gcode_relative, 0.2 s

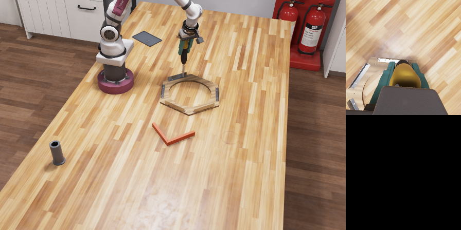R 299 132 155, -19 23 -95, 76 65 1, 31. Camera 603 -1361 1107, -17 73 -66, 97 25 2

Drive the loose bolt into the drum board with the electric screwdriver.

G91 G1 X0.1 Y0.0 Z-1.5 A0.0 B0.0 C0.0 S0.0
